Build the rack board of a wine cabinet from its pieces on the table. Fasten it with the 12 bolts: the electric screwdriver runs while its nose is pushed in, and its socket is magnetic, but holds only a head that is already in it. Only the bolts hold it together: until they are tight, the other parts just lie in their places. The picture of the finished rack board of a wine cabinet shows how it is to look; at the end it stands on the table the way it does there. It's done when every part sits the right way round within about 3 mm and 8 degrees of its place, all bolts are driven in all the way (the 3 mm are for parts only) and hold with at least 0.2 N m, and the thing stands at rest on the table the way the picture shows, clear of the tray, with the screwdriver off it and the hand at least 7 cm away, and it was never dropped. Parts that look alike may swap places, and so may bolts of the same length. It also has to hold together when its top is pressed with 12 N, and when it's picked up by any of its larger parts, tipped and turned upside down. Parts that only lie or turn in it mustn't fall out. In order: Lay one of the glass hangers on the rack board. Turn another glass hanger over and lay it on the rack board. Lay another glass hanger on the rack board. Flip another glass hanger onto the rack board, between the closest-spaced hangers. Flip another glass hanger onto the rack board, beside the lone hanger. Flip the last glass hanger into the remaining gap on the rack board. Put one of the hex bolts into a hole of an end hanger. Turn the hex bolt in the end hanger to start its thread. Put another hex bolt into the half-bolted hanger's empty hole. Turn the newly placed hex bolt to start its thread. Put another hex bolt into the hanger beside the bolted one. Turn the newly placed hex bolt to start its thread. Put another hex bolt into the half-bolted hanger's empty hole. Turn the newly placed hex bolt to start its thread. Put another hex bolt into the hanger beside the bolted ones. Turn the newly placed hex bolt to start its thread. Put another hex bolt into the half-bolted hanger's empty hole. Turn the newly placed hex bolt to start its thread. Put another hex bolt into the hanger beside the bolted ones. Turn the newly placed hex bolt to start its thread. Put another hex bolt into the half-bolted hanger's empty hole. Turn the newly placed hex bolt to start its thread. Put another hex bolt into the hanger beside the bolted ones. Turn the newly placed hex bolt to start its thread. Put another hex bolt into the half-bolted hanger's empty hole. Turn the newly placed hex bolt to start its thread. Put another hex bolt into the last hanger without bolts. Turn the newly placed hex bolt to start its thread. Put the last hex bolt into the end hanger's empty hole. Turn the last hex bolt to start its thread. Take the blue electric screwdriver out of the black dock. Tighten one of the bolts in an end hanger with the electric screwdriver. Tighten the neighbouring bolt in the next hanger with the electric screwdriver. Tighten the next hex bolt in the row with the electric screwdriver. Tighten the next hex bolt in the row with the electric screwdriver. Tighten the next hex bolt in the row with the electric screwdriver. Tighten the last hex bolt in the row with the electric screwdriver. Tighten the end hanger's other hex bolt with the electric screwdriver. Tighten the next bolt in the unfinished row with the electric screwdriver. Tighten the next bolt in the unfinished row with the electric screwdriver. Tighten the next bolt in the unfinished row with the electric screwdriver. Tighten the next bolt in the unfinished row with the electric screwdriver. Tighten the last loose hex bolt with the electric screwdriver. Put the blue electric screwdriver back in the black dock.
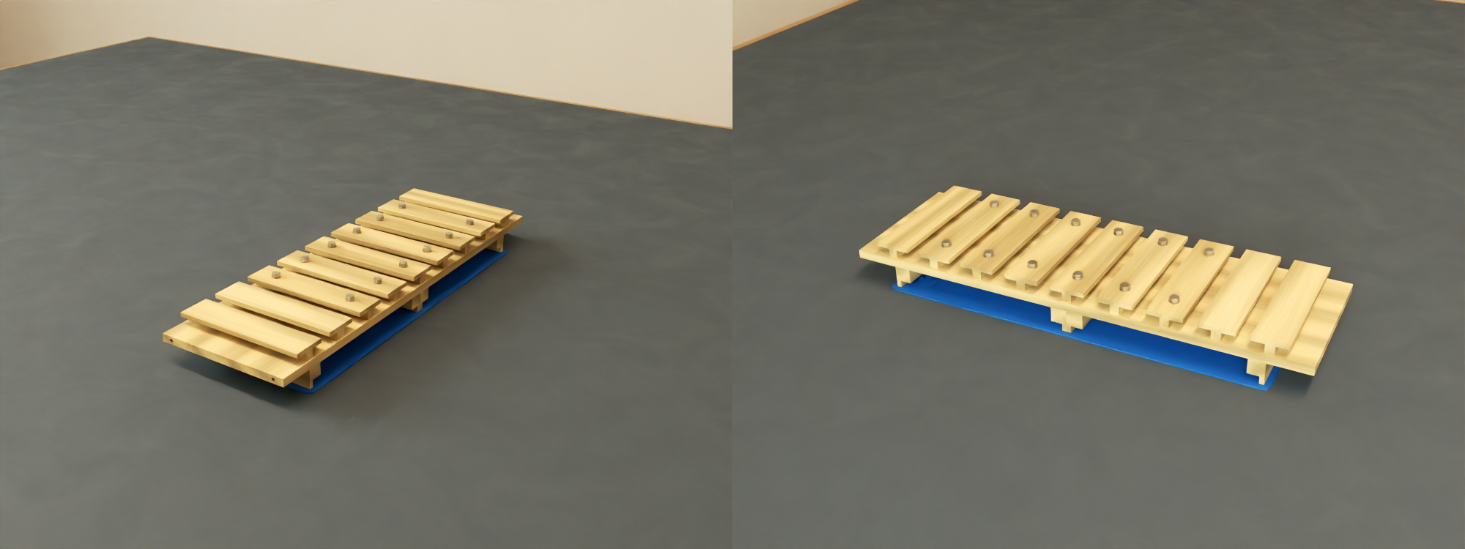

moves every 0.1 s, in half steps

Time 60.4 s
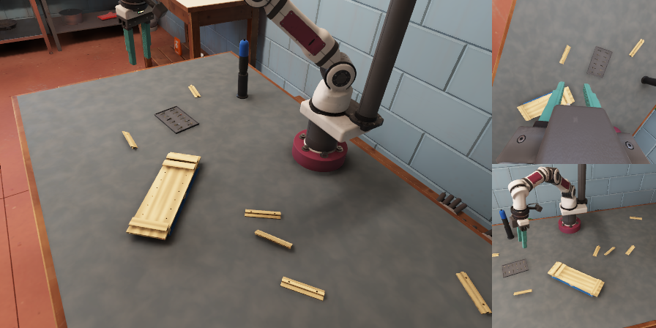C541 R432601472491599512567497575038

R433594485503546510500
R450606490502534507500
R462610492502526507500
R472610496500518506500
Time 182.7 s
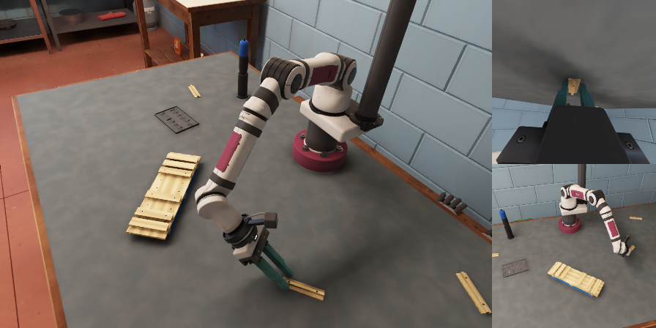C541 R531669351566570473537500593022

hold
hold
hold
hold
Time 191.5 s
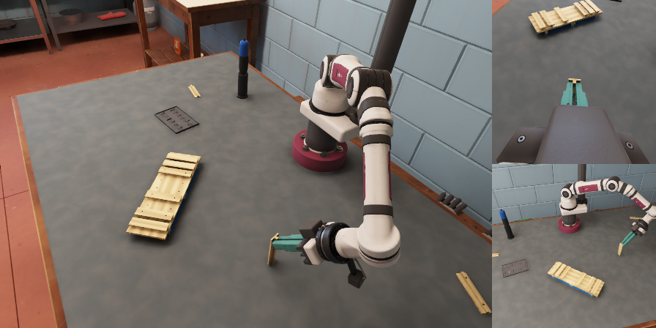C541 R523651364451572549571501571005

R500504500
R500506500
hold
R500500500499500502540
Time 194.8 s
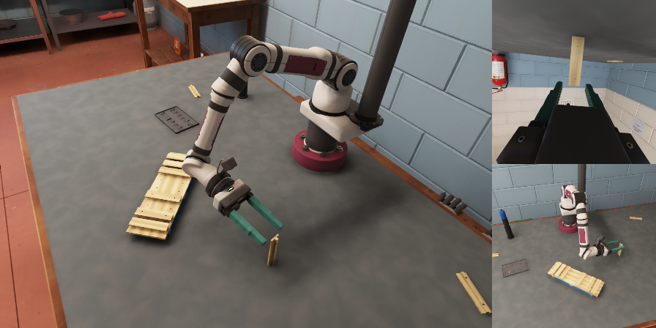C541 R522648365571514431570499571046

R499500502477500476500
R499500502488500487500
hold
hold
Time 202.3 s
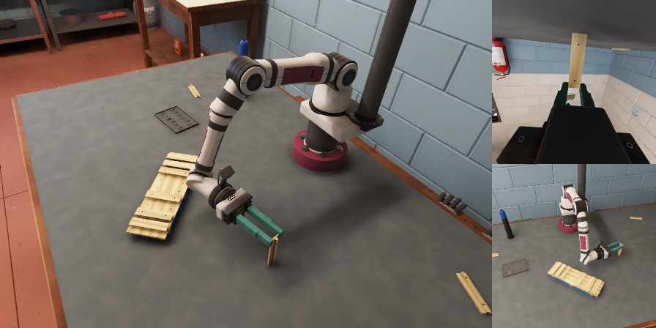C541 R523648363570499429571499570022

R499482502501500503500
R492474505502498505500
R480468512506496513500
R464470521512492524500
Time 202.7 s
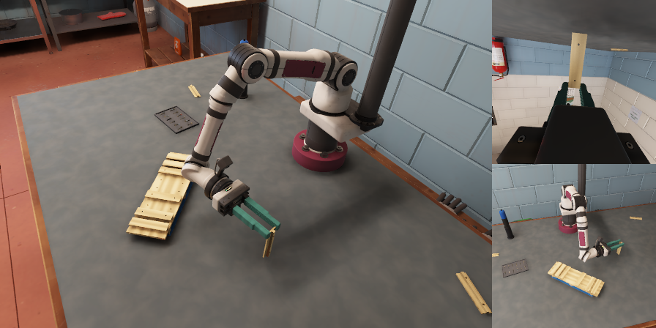C541 R521642365571506430570502571022

R451478528519488535500
R439486536524484544500
R430492542527482551500
R424496546530480556500
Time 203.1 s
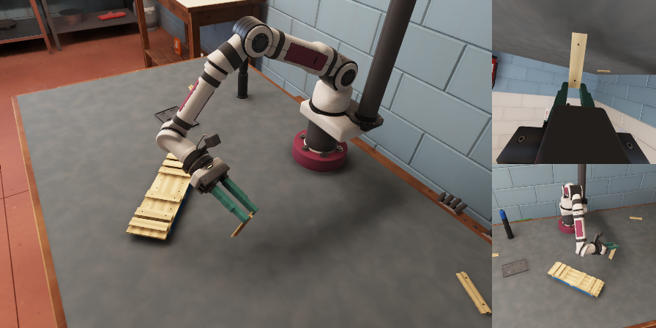C541 R508640373571540442560510580022

R423500545530480556500
R422504547530482556500
R422504547530482556500
R421502545532482557500
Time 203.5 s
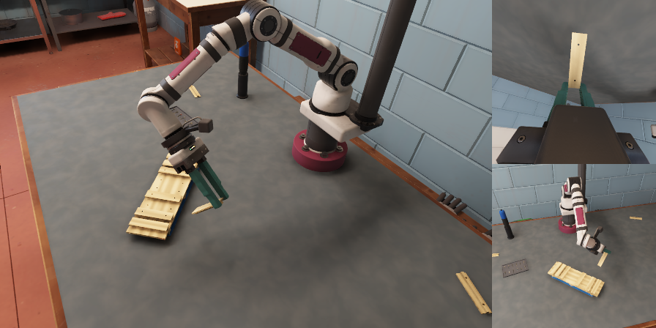C541 R491640383554575462544513589022

R421502545532480557500
R420508546531480559500
R424520546530480556500
R430534544529482552500
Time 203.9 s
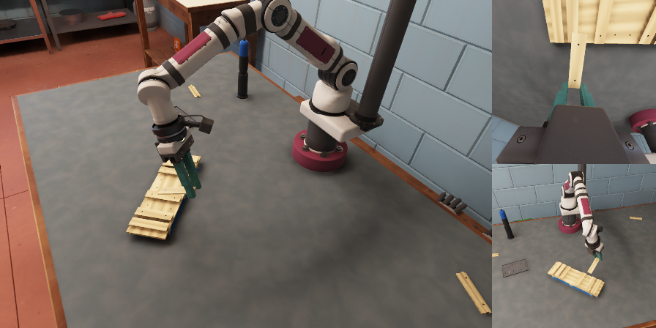C541 R475643392524596485527508596022

R438546538525486546500
R452558529518488537500
R469566520513490527500
R483560511
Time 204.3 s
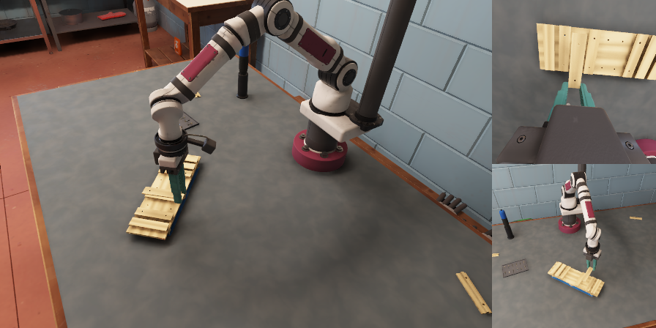C541 R466654398502600498519501598022

R494550504504498506500
R499538502
R502528501
R500514500
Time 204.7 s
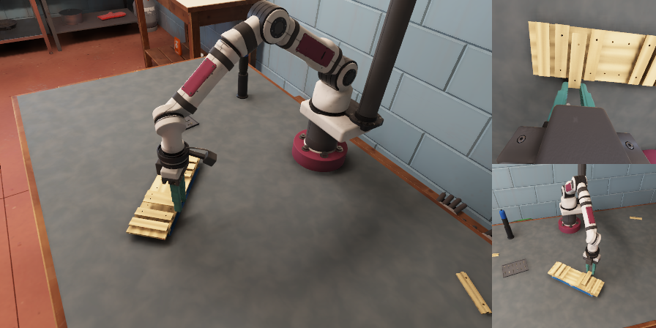C541 R466661398501600499519501598022

hold
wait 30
R500502500
R500508500
R500512500
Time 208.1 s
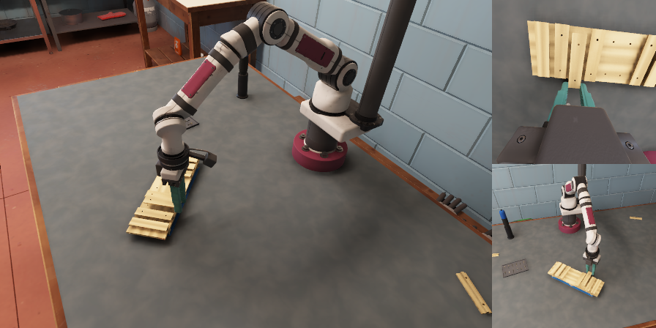C541 R466662398501600499519501598022

R499514502497502501500
R499512502
R500510500
hold
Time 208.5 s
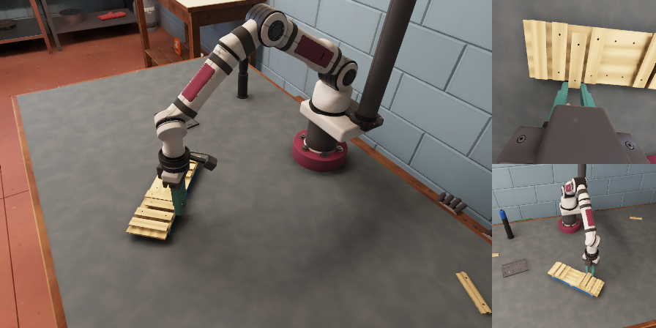C541 R466665398501600498520502598022

R500504500
hold
R500502500
R501500498500500500515
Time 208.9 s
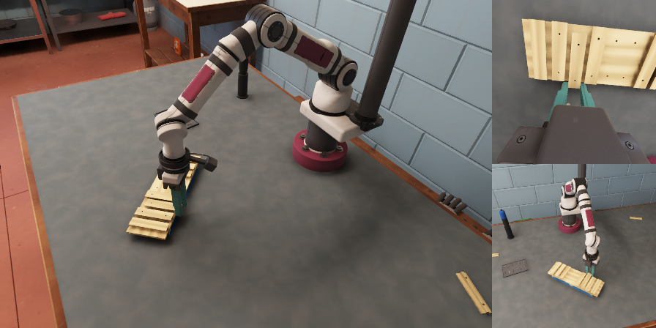C541 R466665398501600498519502598022

R500500500500500500507
R500500500
hold
hold
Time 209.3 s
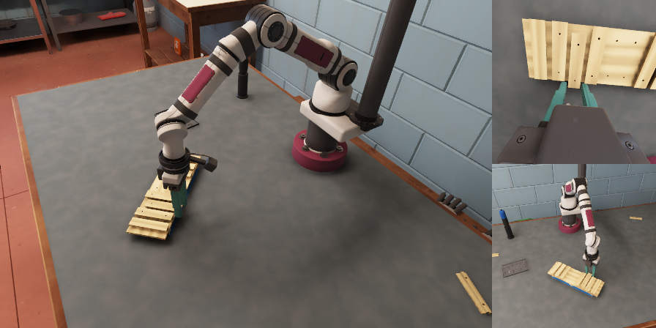C541 R466666398501600498520502598029

hold
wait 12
R504500500
R509500499
R511498498
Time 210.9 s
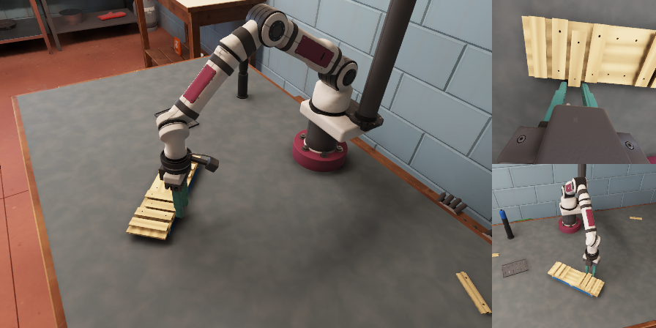C541 R467666398501600498519502598029

R514498497501500498500
hold
R504500500
R502500501500500500483
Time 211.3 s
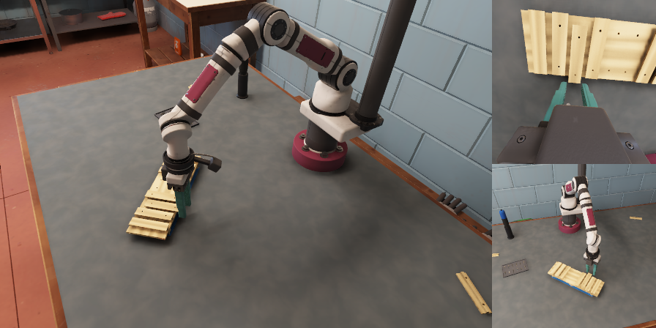C541 R468665398501600498519502598029

hold
hold
hold
hold
R496500500
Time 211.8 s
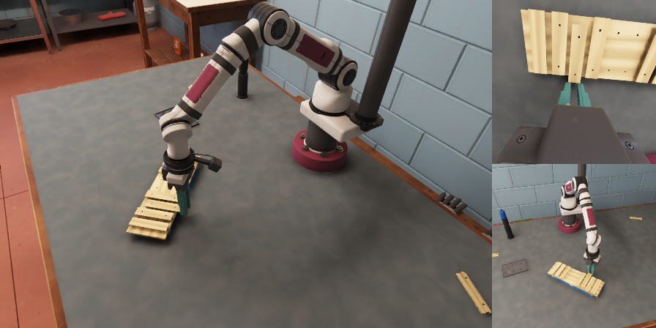C541 R468665398501600498519502598012

R489500502
R486500503
R486500503
R489500502
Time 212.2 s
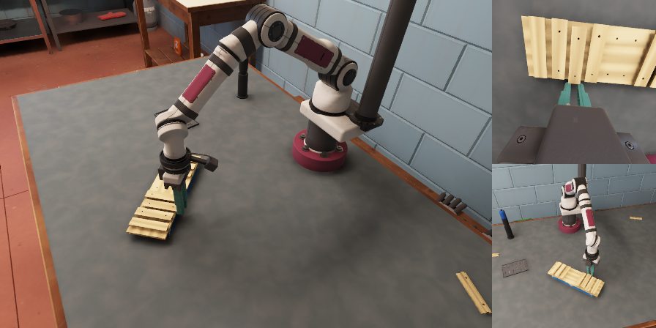C541 R466665398501600498519501598012

hold
R497500501
R498500499
R498500499
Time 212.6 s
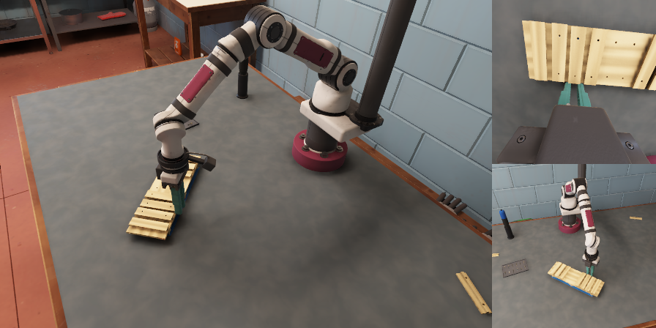C541 R465665398501600498519502598012

R498500499
hold
hold
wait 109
R500498500
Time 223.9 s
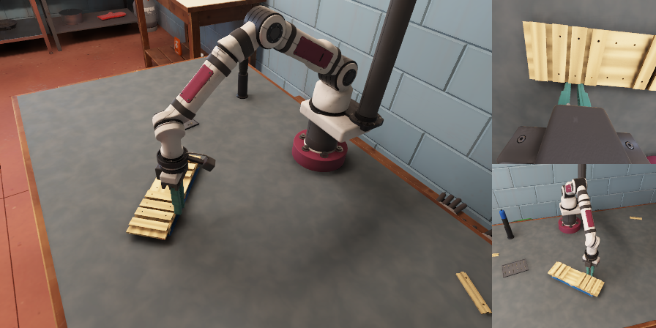C541 R465665398501600498519502598012

R504494500
R507488498
R509482499
R507476505503498499500
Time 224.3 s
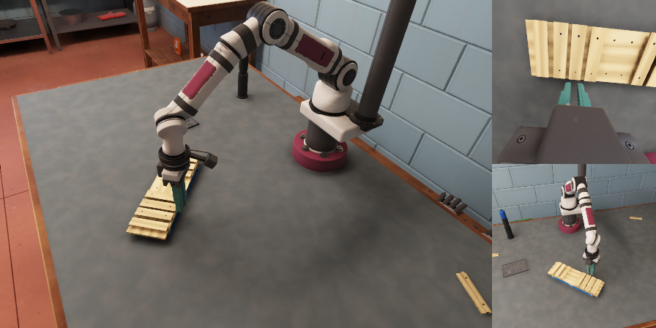C541 R466662398501600498519502598012

R502470516503494499500
R499468536506486496500
R498472566509474493500
R498480589513466488500
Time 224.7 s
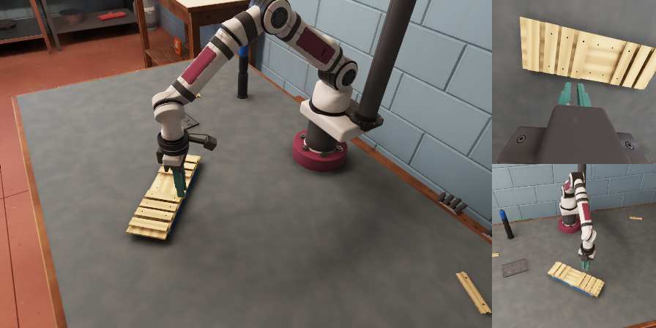C541 R466656408504600503506497600012

R496486606516460487500
R497488614518456488510
R498490621520454488500
R498494623520454486500
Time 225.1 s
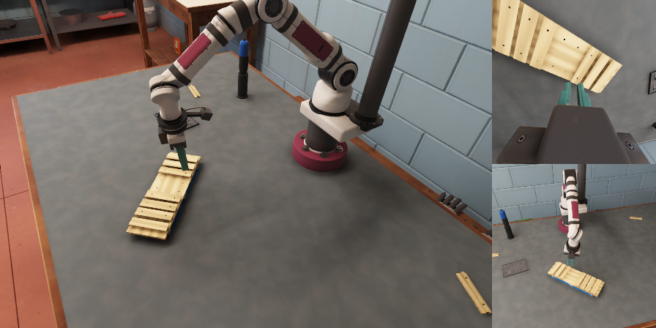C541 R465654431510598516475487596020

R496498623520454486500
R496500623520454486500
R494500622520454486500
R495500620520454486500
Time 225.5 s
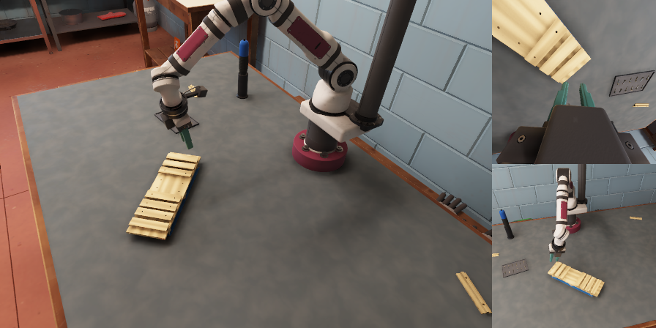C541 R464654455511594531445480581022

R496500621520454486500
R498498623520454488500
R496496621520456488500
R493496617520454486500
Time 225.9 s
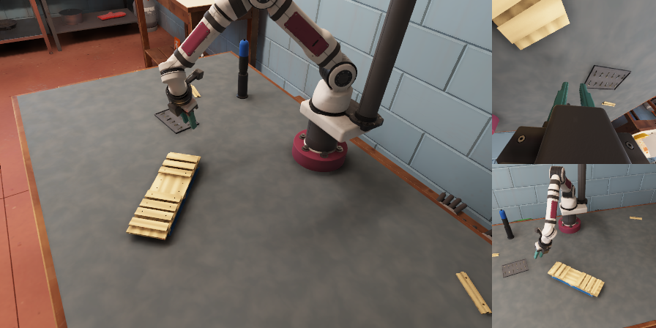C541 R463653480507589545421477557022

R494498616520454486500
R494500616518454488500
R496502616518454488500
R496502616520454488500
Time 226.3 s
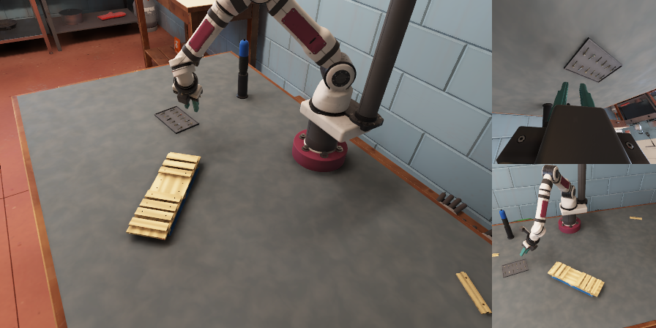C541 R462654503499583556405481526022

R496502616520456488500
R493504617520456488500
R493508617520454488500
R494512616518454488500
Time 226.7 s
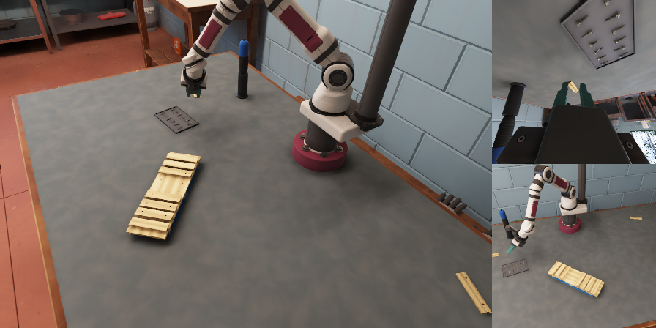C541 R461655527487576563401488494022

R495514614518456488500
R493518607517458489500
R495524592514464491500
R496526571511472494500
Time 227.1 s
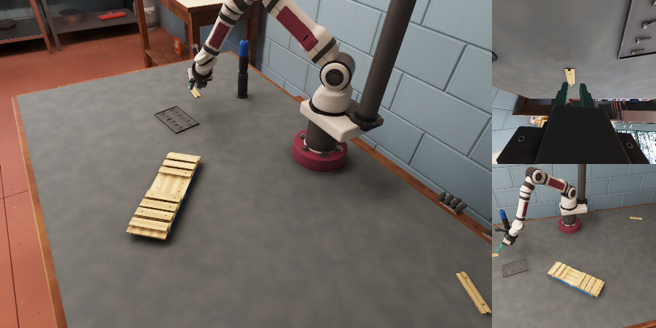C541 R460659547476572565406498467022

R497528548508480497500
R497528529505488498500
R498528512
R499520504502498501500
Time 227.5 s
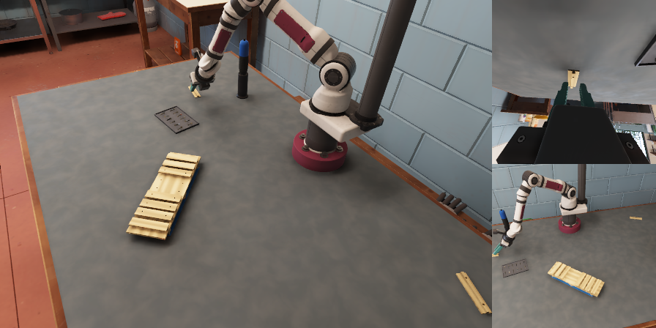C541 R459665553472570566408501460022

R500510500
hold
hold
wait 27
R500504500
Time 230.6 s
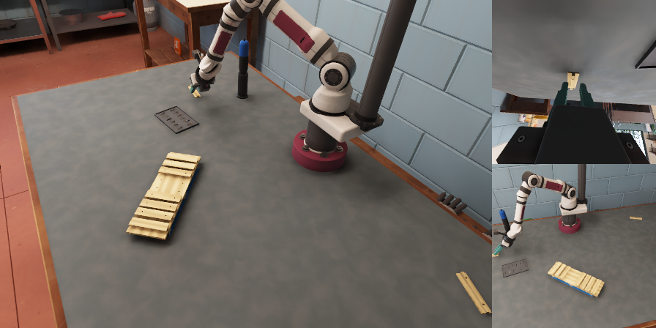C541 R459665553471570566408500460022

R502512501
R505516504500502500500
R505514504
R503510503
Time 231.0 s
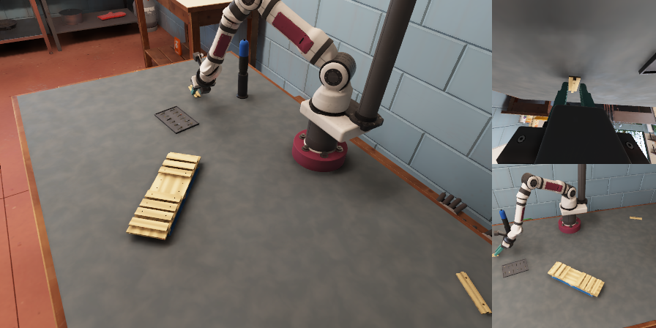C541 R460668553472570566408500461022

R502506501
R500504500
R498504499
R498504499
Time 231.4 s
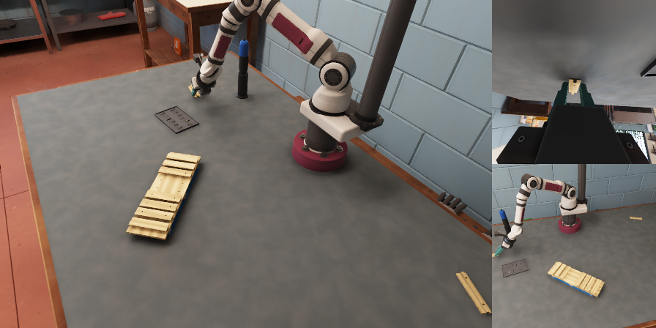C541 R460669553472570566408500461022

hold
hold
R500500500500500500478
hold
hold
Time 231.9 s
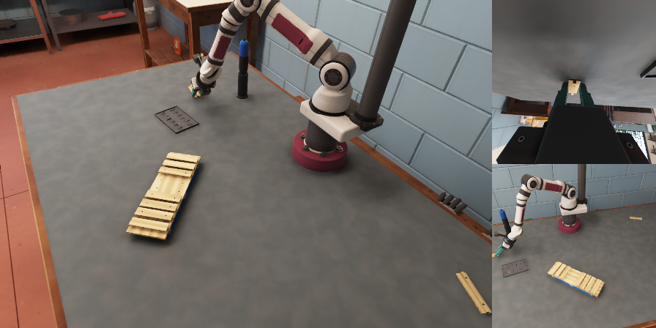C541 R460670553472570566408500461015

hold
hold
hold
hold
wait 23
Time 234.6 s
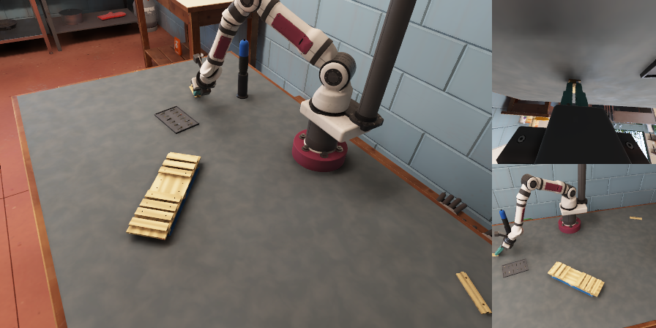C541 R460669553472570566408500461005

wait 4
R500496500
R500488500
R500472500499504504500
R500454500496512511500
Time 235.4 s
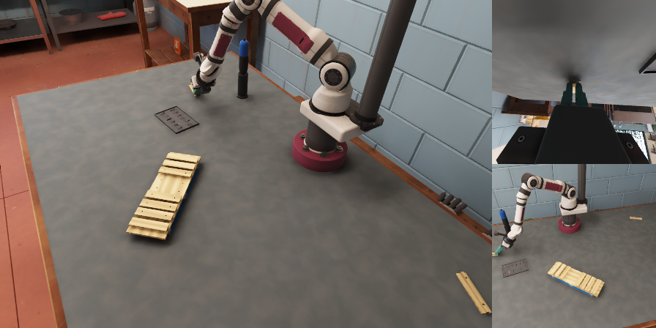C541 R460667553472570566408499461005

R497436497491526522500
R492428493489540534500
R483430483488556549500
R475438471487568561500
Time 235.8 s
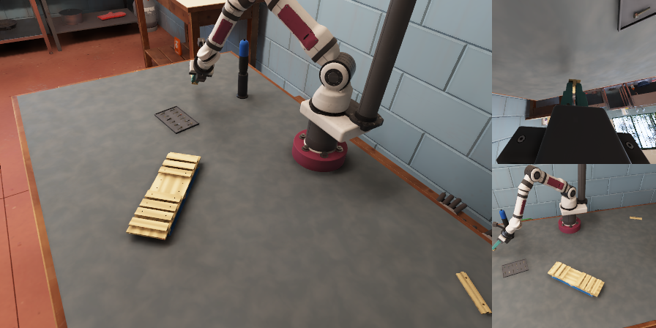C541 R458653552473568568404475488006

R473452460485576572500
R472464451485578573500
R479478443484580575500
R486490435484580575500
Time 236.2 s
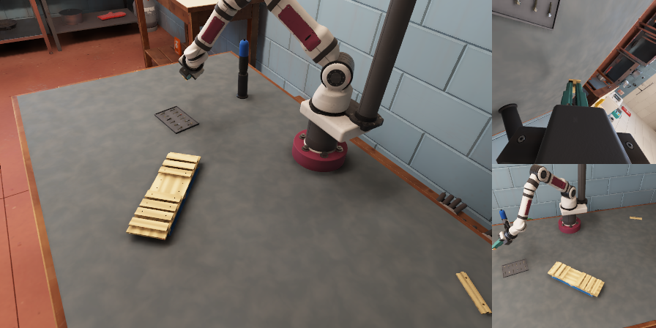C541 R453644542479563574437433539005

R492498426486580576500
R497502418486580576500
R503502413486580576500
R513504411484580575500
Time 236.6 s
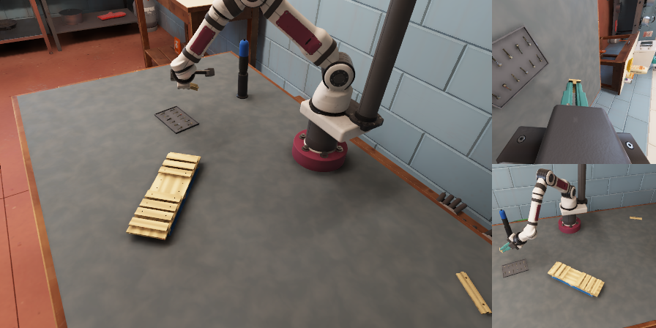C541 R453644526488562578510423563005

R521502407485580573500
R529500402487582572500
R534502400490584571500
R538504397491584567500
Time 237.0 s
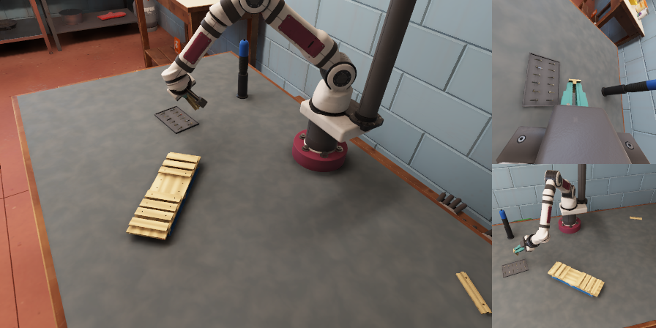C541 R459644506499565576577452542005

R542508396492578559500
R546510398493574553500
R542512413495562541500
R534512434497548531500
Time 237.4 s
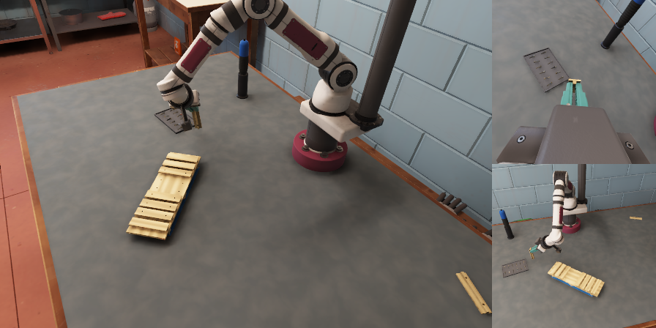C541 R468646485511570571599488497005

R523516457497530518500
R514518475499516508500
R504520489499506502500
R501518498
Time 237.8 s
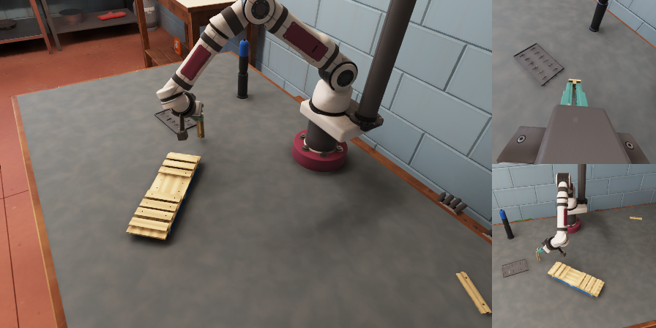C541 R471649479515571568598496482005

hold
R500504500
hold
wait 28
R498502499497502501500
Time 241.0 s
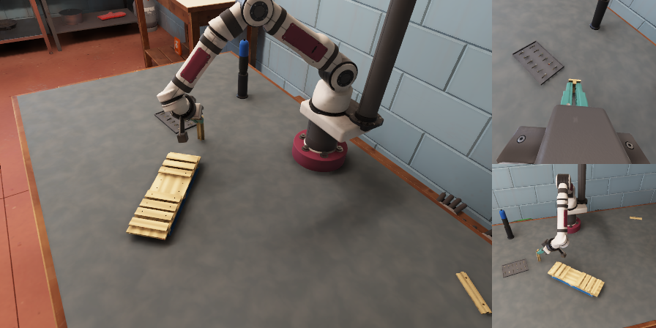C541 R471651479515572568598496483005

R498504499
hold
R500500500500500500540
R500500500500500500540
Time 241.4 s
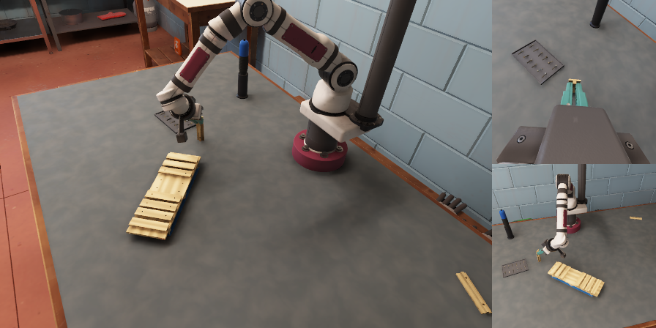C541 R471651479515572567598496482005

R500500500500500500540
R500500500500500500534
hold
hold
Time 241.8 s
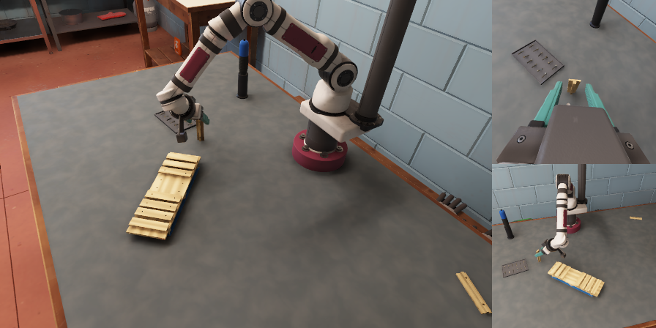C541 R471651479515572567598497482046

R500498500493500502500
R499498502481500504500
R499496502468500505500
R501494503459500508500
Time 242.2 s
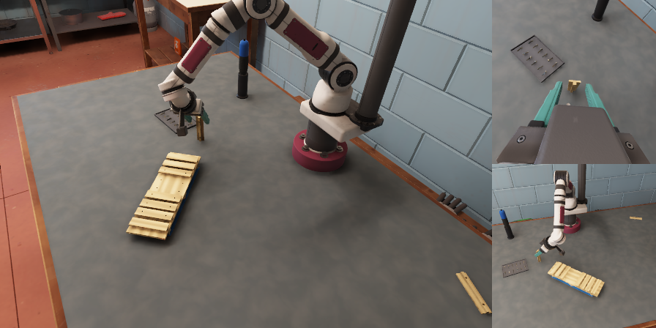C541 R471651479514580558598496482046

R501492503450502508500
R501492503443502510500
R501492503441502509500
R501492503440502511500
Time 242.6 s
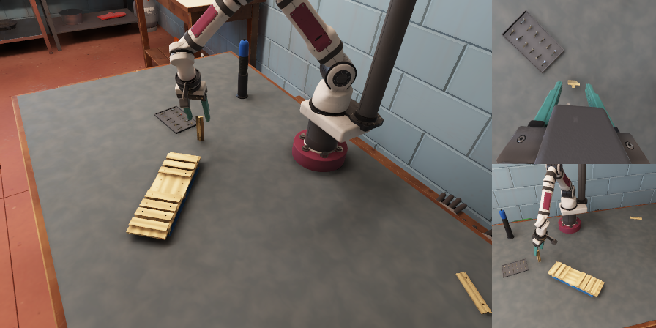C541 R471650479508597523598496483046

R501492503440502511500
R501492503440502511500
R501494503440500511500
R499496502438500510500
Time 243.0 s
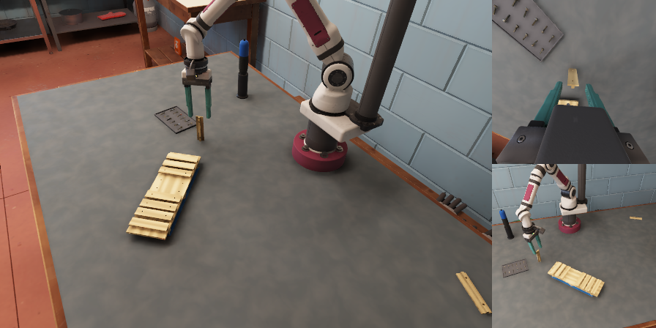C541 R472648480500598481599496483046

R499496502438500510500
R499496502439502513500
R501498503439502513500
R501500503439500513500
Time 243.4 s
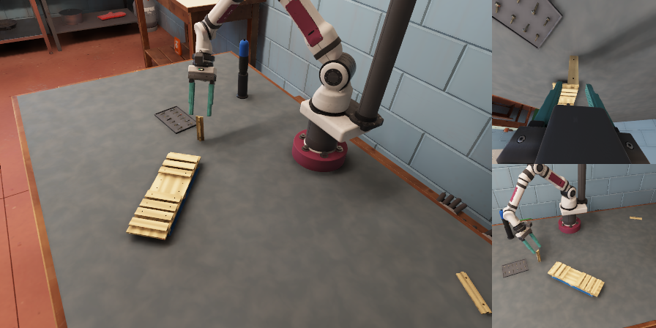C541 R472648480493581442599497484046

R499500502440500511500
R499500502440502511500
R501500503438502510500
R501502503439500513500
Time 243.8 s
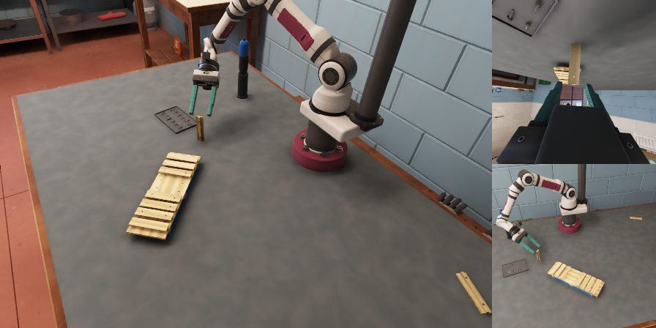C541 R472647481487548413599498484046

R501504503442500512500
R502506501444502511500
R502506501452502507500
R502504501461502506500
